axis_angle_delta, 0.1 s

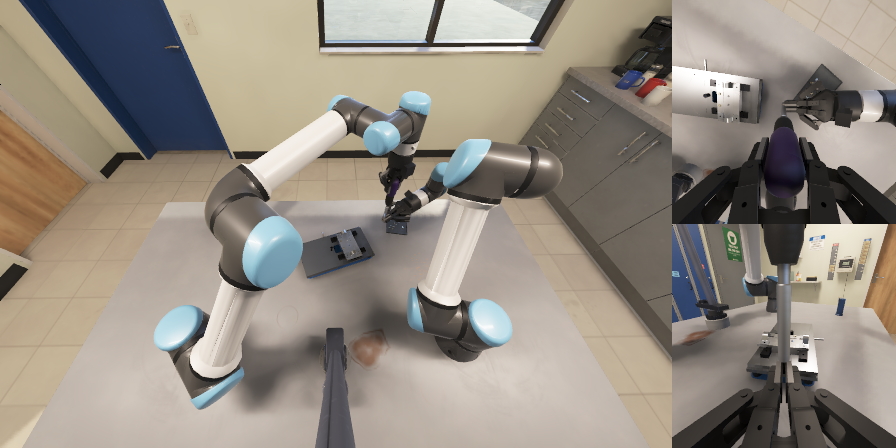R 500 -229 873, -49 86 -14, 87 50 0, 3. L 492 -210 1067, 0 0 -100, 46 -89 0, 34. Camera -86 -1 1616, 60 -1 -80, -1 -100 0

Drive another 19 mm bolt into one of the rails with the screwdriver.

right position: 0.1 0.0 0.0; gripper: 0.0
left position: 0.0 0.1 0.2; rotation: 0.06 -0.01 1.00 3.8; gripper: 2.5
